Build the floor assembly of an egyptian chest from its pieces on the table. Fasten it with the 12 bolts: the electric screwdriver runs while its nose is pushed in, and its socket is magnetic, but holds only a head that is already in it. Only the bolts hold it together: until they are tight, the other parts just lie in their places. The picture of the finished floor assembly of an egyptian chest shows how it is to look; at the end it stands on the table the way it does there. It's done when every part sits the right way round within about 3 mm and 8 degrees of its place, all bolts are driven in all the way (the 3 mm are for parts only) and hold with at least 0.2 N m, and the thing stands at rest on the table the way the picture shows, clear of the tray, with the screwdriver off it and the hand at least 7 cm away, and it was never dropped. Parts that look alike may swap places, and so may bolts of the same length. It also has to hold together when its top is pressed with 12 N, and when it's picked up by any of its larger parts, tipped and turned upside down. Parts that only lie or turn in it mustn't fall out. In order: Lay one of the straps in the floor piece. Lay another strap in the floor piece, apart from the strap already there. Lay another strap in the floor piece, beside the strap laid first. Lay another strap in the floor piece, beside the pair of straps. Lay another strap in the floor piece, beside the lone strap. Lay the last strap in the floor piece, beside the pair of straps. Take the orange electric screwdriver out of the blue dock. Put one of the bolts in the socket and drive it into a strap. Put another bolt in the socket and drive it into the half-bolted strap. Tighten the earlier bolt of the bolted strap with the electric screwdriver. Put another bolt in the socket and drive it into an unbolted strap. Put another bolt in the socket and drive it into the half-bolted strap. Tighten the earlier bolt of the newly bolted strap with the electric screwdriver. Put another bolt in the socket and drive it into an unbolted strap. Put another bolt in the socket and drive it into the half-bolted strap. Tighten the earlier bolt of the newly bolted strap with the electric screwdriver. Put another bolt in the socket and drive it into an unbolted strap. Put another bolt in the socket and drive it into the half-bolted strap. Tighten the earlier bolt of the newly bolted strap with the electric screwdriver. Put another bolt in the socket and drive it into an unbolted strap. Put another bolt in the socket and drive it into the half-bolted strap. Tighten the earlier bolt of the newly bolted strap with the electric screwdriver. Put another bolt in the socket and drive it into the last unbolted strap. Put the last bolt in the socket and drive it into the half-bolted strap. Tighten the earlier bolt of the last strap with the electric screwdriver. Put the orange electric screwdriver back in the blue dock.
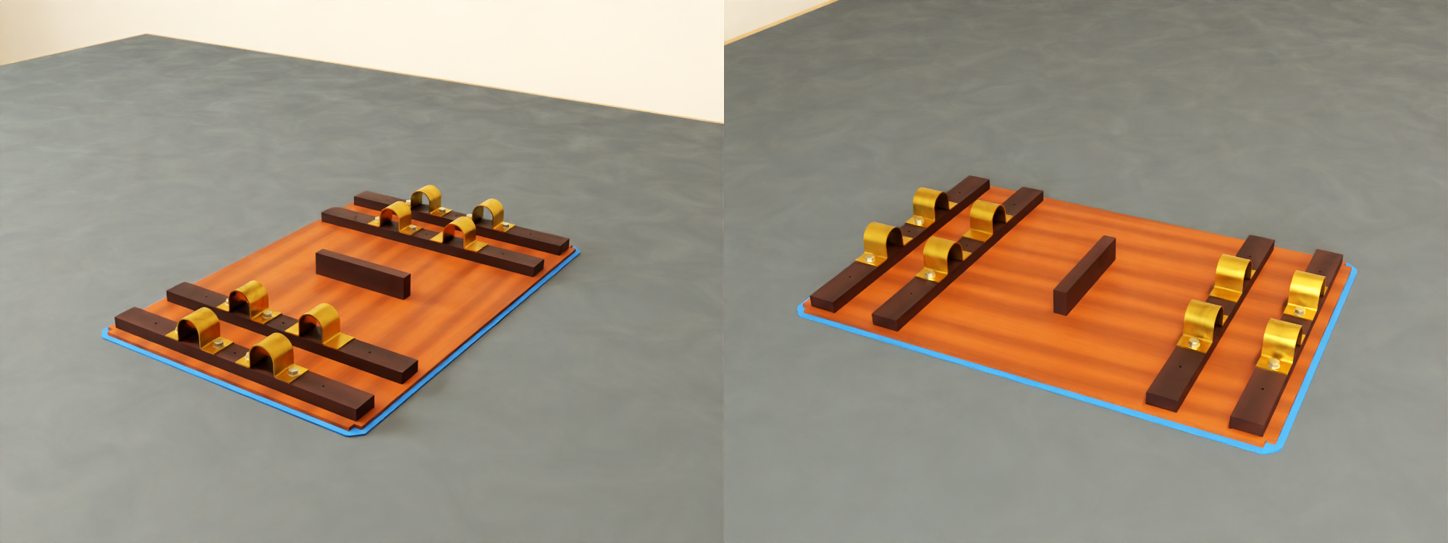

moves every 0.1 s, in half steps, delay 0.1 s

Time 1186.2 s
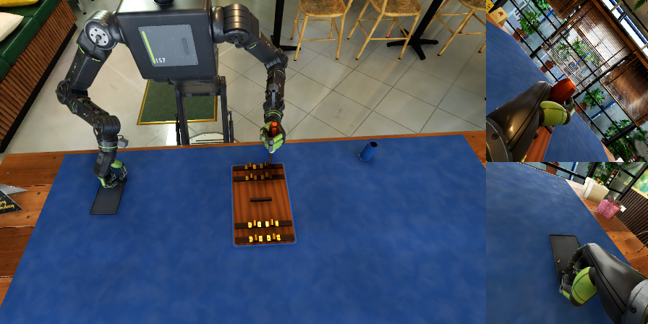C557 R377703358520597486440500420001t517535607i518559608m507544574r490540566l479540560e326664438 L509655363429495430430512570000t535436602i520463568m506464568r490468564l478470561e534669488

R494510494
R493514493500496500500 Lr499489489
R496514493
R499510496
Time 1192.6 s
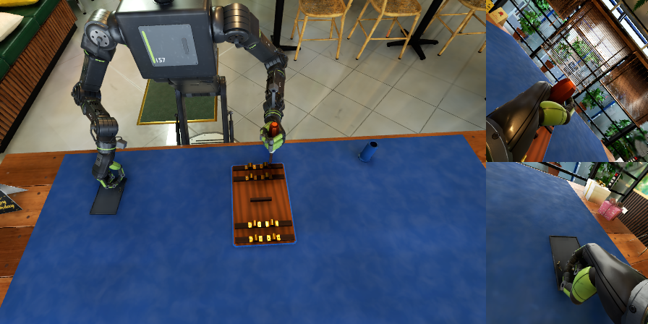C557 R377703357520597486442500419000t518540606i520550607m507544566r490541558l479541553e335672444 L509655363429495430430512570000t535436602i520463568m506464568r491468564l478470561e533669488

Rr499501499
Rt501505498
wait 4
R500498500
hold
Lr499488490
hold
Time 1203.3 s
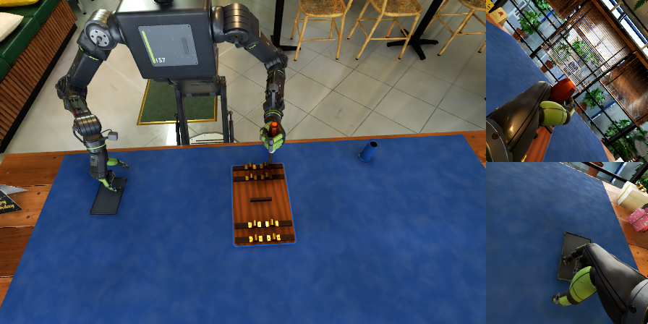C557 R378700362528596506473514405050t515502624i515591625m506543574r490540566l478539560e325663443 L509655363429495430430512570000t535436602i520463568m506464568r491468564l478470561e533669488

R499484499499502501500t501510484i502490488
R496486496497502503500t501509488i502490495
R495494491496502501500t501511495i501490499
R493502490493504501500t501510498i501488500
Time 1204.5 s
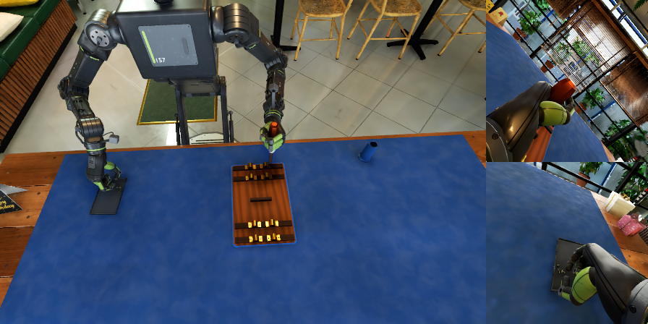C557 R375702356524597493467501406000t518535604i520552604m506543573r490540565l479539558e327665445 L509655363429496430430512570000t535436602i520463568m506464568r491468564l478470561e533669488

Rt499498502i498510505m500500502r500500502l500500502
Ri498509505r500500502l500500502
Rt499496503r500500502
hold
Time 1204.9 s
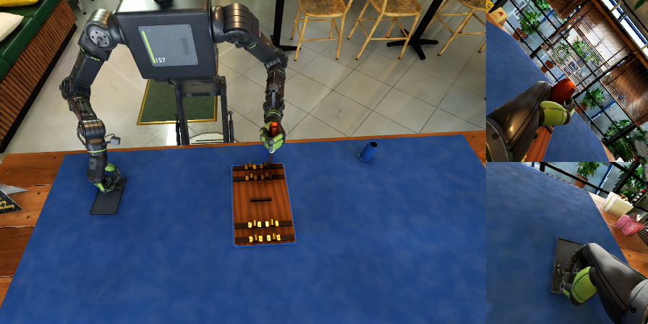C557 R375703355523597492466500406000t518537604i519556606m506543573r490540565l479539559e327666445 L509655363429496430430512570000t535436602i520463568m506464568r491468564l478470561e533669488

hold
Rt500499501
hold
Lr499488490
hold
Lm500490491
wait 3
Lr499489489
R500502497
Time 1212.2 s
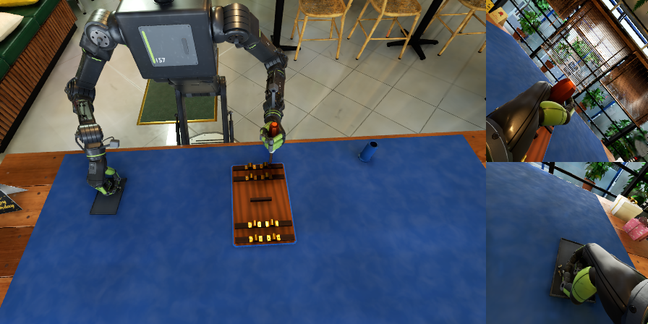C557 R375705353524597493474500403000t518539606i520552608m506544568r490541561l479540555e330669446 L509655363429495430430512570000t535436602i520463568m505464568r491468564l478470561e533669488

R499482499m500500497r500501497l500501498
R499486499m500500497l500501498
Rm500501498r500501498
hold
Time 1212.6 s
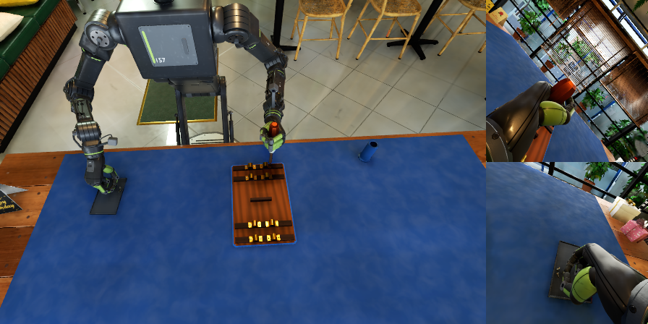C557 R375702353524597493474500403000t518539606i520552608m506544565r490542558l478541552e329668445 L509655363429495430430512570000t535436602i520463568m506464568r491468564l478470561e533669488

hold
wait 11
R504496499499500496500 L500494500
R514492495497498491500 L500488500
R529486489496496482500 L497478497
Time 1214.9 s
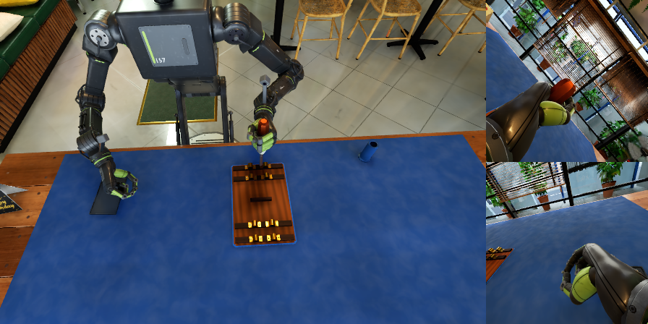C557 R408687340581557488485501401000t518539606i520552608m506545564r490542557l478541552e342676439 L496632345428494431431511571000t535436602i520463568m506464568r491468564l478470561e548666457

R581470470493492446500 L438438446
R581472470493492446500 L433440450500502500500
R583474468493494446500 L428442453e463500389
R577476471496494452500 L423446457500502500500
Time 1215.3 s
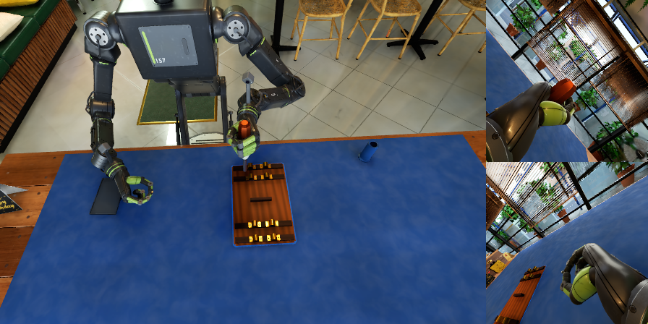C557 R424681334596525491491501400000t518539606i520552608m506545564r490542557l478541552e350679434 L484621335427493432431511572000t535436602i520463568m506464568r491468564l478470561e545666438

R568480476497494459500 L422448461e442498401
R553484483497496467500 L415452468500502500500m500490491
R534488490498498477500 L409456474499502499500e426496416
R517490498499498487500e519502491 L406460479499502499500
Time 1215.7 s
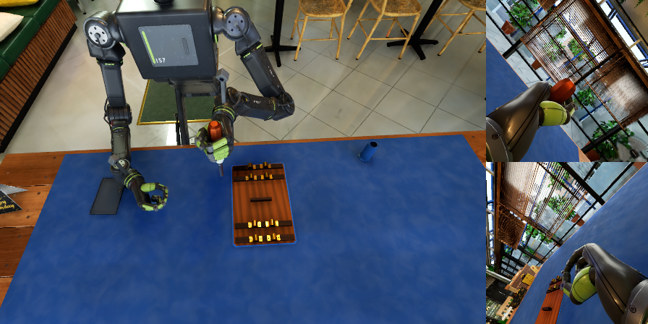C557 R438676329600497495495500400000t518539606i520552608m506545564r490542557l478541552e368683428 L466611326427491433432511573000t535436602i520463568m506464568r491468564l478470561e532667417

R506494500 L403464485499502501500r498489489
L400470490e411496447
L401476495500502500500e421488454
L409478501500502500500e443476458
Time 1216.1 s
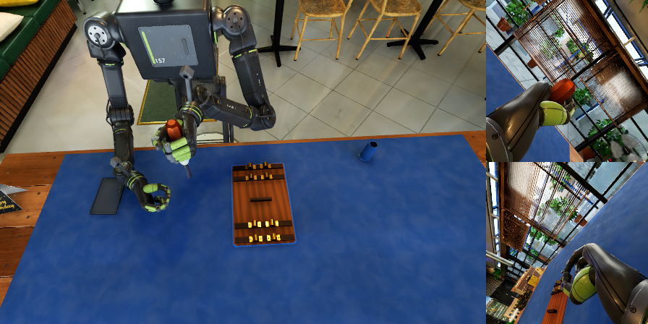C557 R439675328600493495495500400000t518539606i520552608m506545564r490542557l478541552e370684427 L445605323426490434433511573000t535436602i520463568m506464568r491468564l478470561e513666403

Re494498497 L421482504e453476465
L442486506
L463492505500502500500
L480494505
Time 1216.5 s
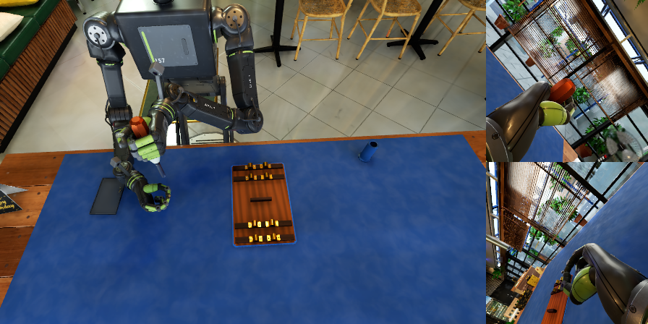C557 R439676329600493495495500400000t518539606i520552608m506545564r490542557l478541552e369684427 L430602323425489434433511574000t535436602i520463568m506464568r491468564l478470561e501662396

L493496504
hold
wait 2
Lr499488490
L500496503
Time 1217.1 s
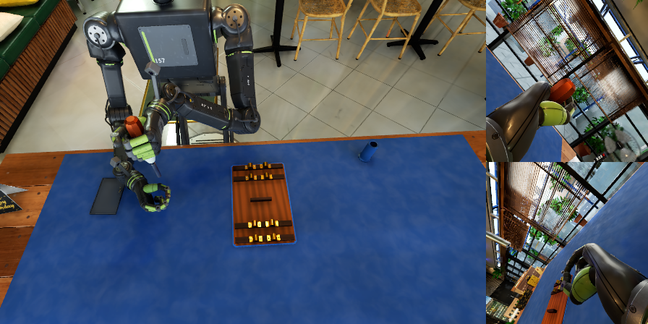C557 R439676329600493495495500400000t518539606i520552608m506545564r490542557l478541552e369683427 L428602323425489435434511574000t535436602i520463568m506464568r491468564l478470561e498662396

hold
hold
Lm499490491
hold
hold
hold
hold
hold
Lm500490491
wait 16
L500502503
L500512503500504500500m500490491r499489489
L498526504500508500500e524510513
L501542504500514500500
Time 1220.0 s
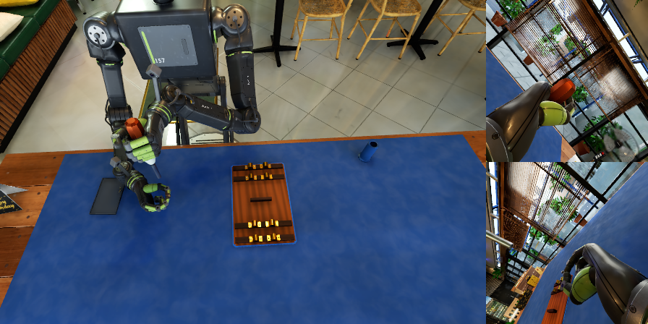C557 R439676329600493495495500400000t518539606i520552608m506545564r490542557l478541552e369683427 L428605323423488437436511576000t535436602i520463568m505464568r491468563l478470561e500664397

L500554506500518500500
L500564506500520500500e539526532
Rt501504498 L497560506500518500500
L498552504500514500500e525516526
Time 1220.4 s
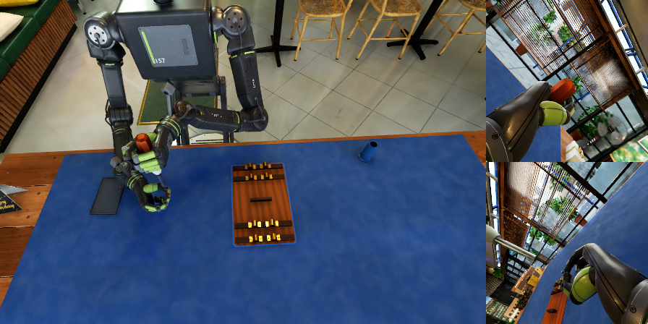C557 R439676329600493495495501400000t518539606i520552608m506545564r490542557l478541552e369684427 L427618324416487448447511584000t535436602i520463568m505464568r491468563l478470561e507669404

L497542503500508500500
L497532503e507510516
L497522503501502499500
L500514500
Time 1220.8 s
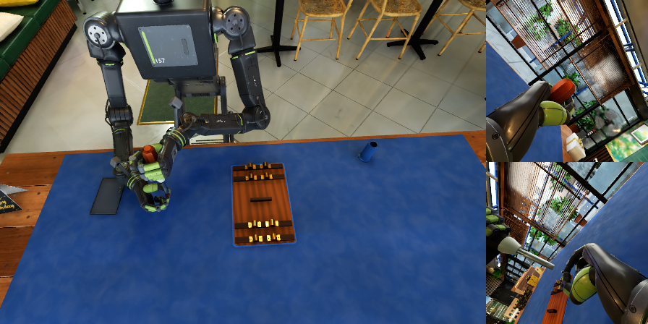C557 R439676329600493495495500400000t518539606i520552608m506545564r490542557l478541552e369683427 L426625325414486451450511586000t535436602i520463568m505464568r491468563l478470561e508671408

L500506500
L501500501r498488490
hold
L500496503
hold
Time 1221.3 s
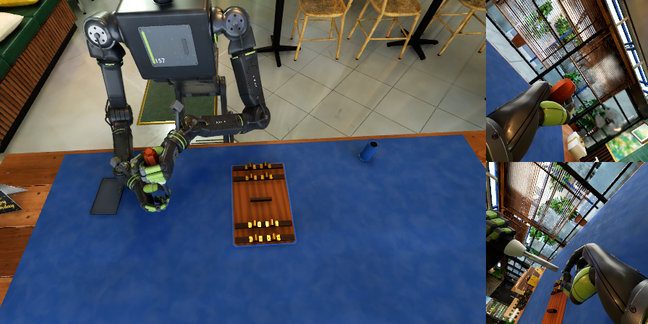C557 R439676329600493495495500400000t518539606i520552608m506545564r490542557l478541552e369683427 L426627324414487452450511586000t535436602i520463568m505464568r491468564l478470561e509672409

hold
hold
L500496503499500499500
hold
hold
hold
hold
hold
hold
hold
hold
hold
Lr499488490
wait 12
L501498501
L503500500
L503502500503500500500
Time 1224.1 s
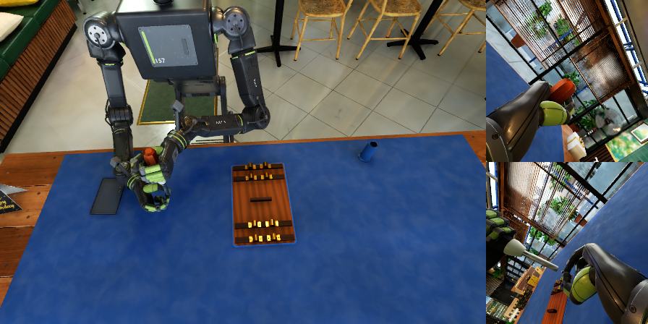C557 R439676329600493495495500400000t518539606i520552608m506545564r490542557l478541552e369683427 L426627324413487452450511586000t535436602i520463568m505464568r491468564l478470561e509672409

R501496501 L503504500
L503502500501500501500
L501502501
L501502501
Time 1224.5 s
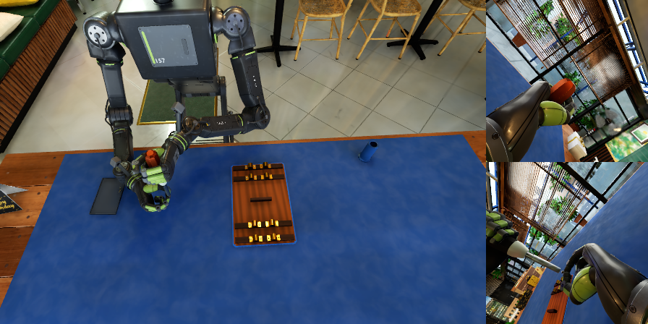C557 R439675328600493495495500400000t518539606i520552608m506545564r490542557l478541552e369683427 L427628324414486452450510586000t535436602i520463568m505464568r491468564l478470561e508673410

hold
L500498503
hold
hold
hold
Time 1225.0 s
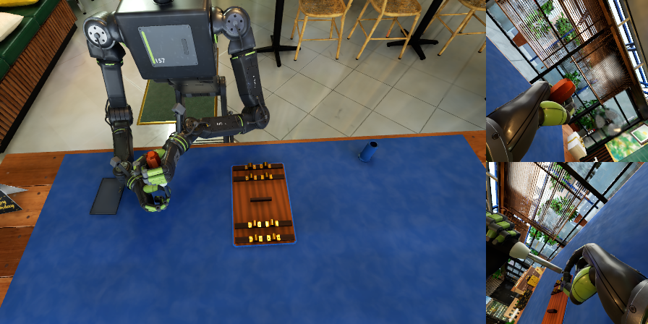C557 R439675328600493495495500400000t518539606i520552608m506545564r490542557l478541552e369683427 L427629324414486452450509586000t535436602i520463568m505464568r491468564l478470561e508673411

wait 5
Lr498489489
hold
hold
hold
hold
L500498503
hold
L501500501r499488490
L501500501
hold
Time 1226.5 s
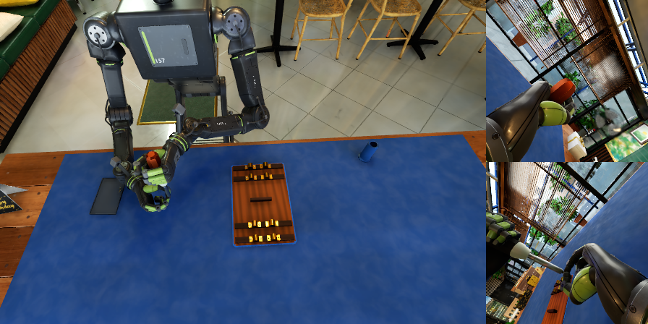C557 R439675328600493495495500400000t518539606i520552608m506545564r490542557l478541552e369683427 L427630324414486452450509586000t535436602i520463568m505464568r491468564l478470561e508674411

L500498503501504499500
L498498504501506499500
L500498506499506499500
L500498506499506499500
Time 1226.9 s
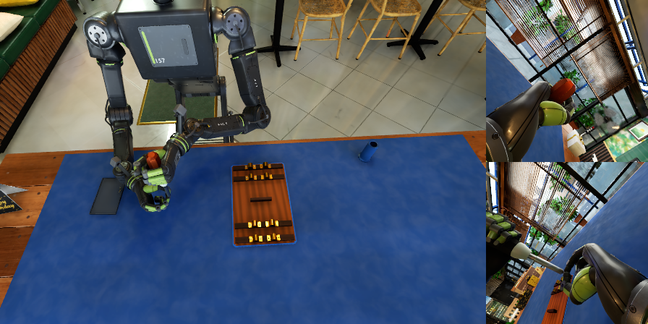C557 R439675328600493495495500400000t518539606i520552608m506545564r490542557l478541552e369683427 L427630324412486455453510588000t535436602i520463568m505464568r491468564l478470561e510673411

L501498504
L501498504501502499500
hold
L498496504501498499500
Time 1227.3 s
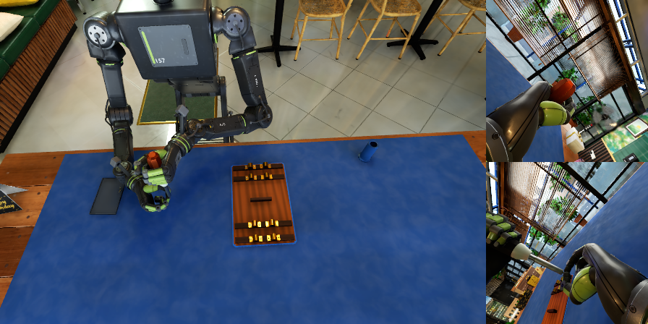C557 R439675329600493495495500400000t518539606i520552608m506545564r490542557l478541552e369683427 L427630325411486456455510589000t535436602i520463568m505464568r491468564l478470561e511673411

L499498501501494499500
L499498499501492499500
L500498497503492500500
L501496499503492500500
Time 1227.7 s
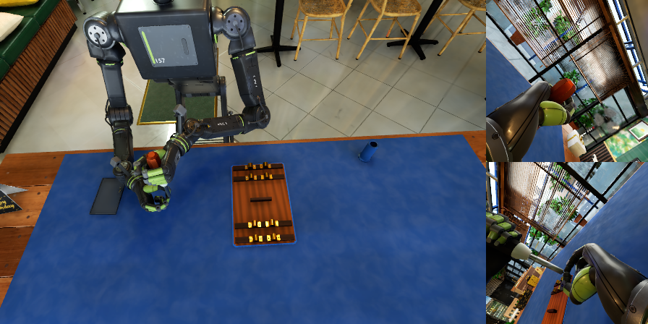C557 R439675329600493495495500400000t518539606i520552608m506545564r490542557l478541552e369683427 L427630324413486453451510587000t535436602i520463568m505464568r491468564l478470561e509674411

L501498499501492499500e492502500
L503498500500492500500
L503498500503494500500
L504498502501494499500
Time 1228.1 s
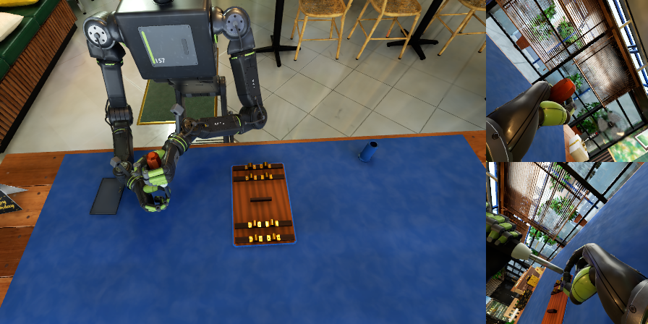C557 R439675328600493495495500400000t518539606i520552608m506545564r490542557l478541552e369683427 L427630323416486447446509584000t535436602i520463568m505464568r491468564l478470561e506675412

hold
L500498506501502499500
L498496504501504499500
L498496504501506499500
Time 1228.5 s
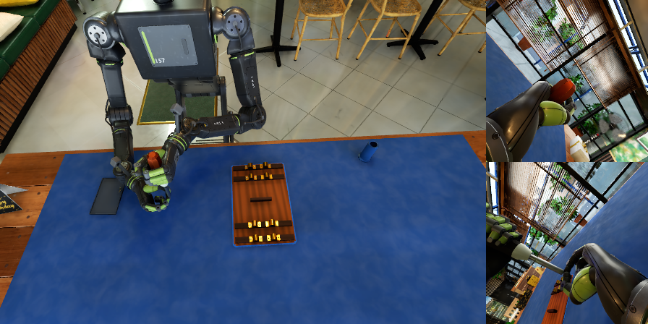C557 R439675329600493495495500400000t518539606i520552608m506545564r490542557l478541552e369683427 L427630323416486448446509584000t535436602i520463568m506464568r491468564l478470561e505675412

L497496506501506499500
L497496506501508499500
L498498507500510500500
L498498507499514499500e531486489
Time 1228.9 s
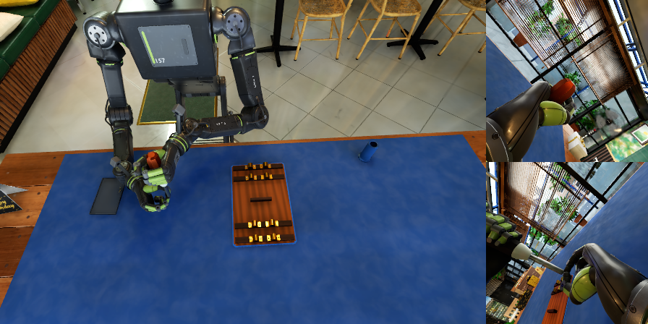C557 R439675328600493495495500400000t519539606i520552608m506545564r490542557l478541552e369683427 L427630324413486453452510587000t535436602i520463568m506464568r491468564l478470561e508674411

L498498507501514499500
L501498504
L503498500503496500500
L503498497503482500500
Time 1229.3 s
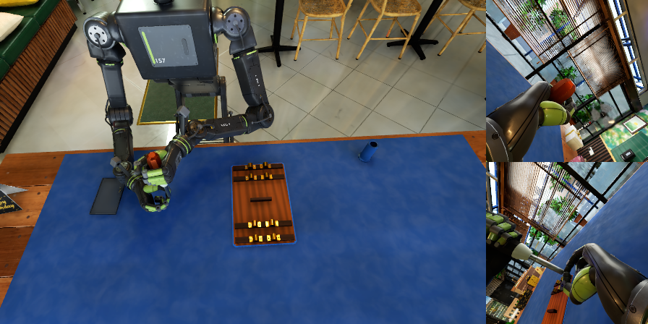C557 R439675328600493495495500400000t518539606i520552608m506545564r490542557l478541552e369684427 L427631325411486457456510589000t535436602i520463568m506464568r491468564l478470561e511672410

L504498496503476500500
L503498494503478500500
L501498499503486500500
L500496503501498499500
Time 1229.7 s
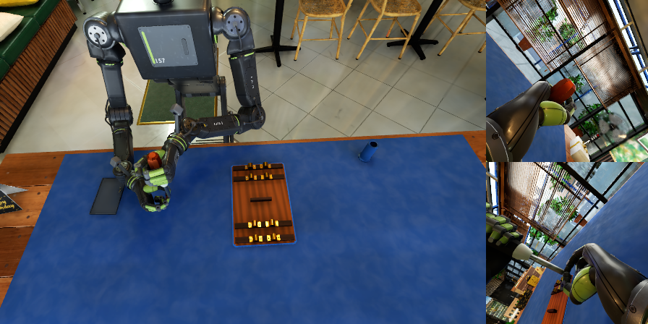C557 R439675329600493495495500400000t518539606i520552608m506545564r490542557l478541552e369684427 L427631323417486445444509582000t535436602i520463568m506464568r491468564l478470561e505676413

L500496506501508499500e521490491
L500496506501512499500
L500494506501510499500
L500490506
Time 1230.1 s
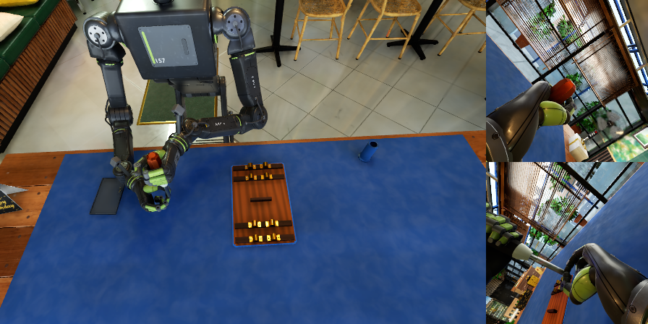C557 R439675328600493495495500400000t519539606i520552608m506545564r490542557l478541552e369684427 L427630324414486451449509586000t535436602i520463568m505464568r491468564l478470561e507674412

L498486504501502499500
L498482504
L501484504
Rt499504498i500497498 L503486503e509490489
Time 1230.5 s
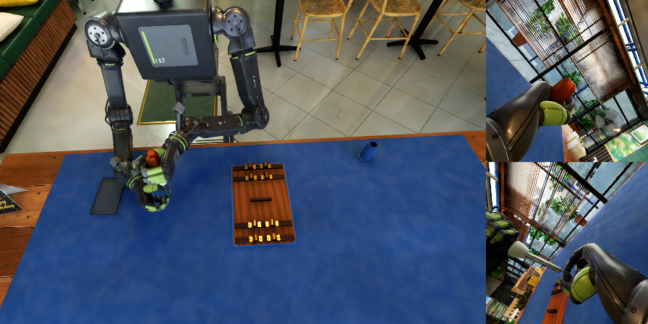C557 R439675328600493495495500400000t519540606i520550607m506545564r490542557l478541552e369684427 L427628324414486451450509586000t535436602i520463568m506464568r491468564l478470561e508673410

R500498503 L503488503
hold
hold
L501498501499500499500
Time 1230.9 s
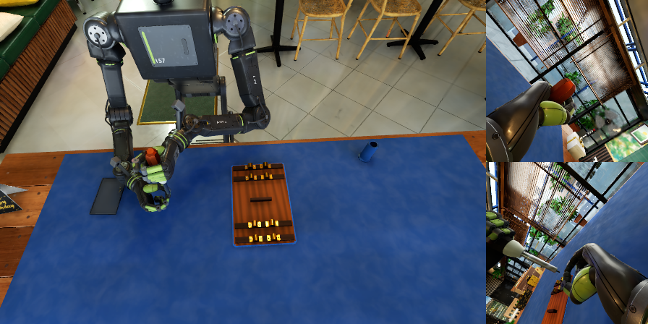C557 R439675328600493495495500400000t518540606i519550607m506545564r490542557l478541552e369684427 L427627324414486451450509586000t535436602i520463568m506464568r491468564l478470561e509672409

hold
hold
hold
hold
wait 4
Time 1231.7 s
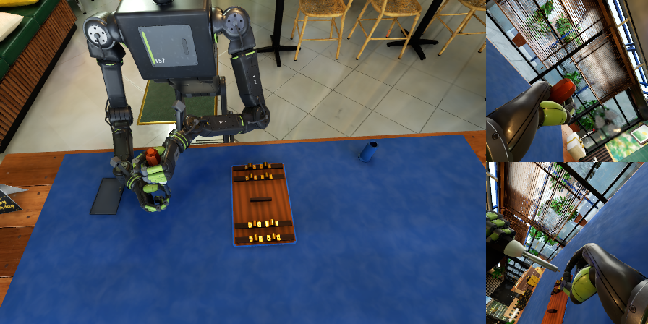C557 R439675329600493495495500400000t518540606i519550607m506545564r490542557l478541552e369684427 L427627324414486451450509586000t535436602i520463568m506464568r491468564l478470561e509673410

L499496501
hold
L500496503
hold
hold
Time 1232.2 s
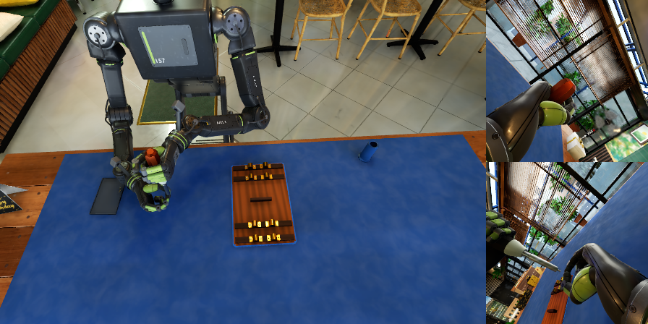C557 R439675329600493495495500400000t518540606i519550607m506545564r490542557l478541552e369684427 L427627324414486451450509586000t535436602i520463568m506464568r491468564l478470561e508673410

hold
hold
hold
hold
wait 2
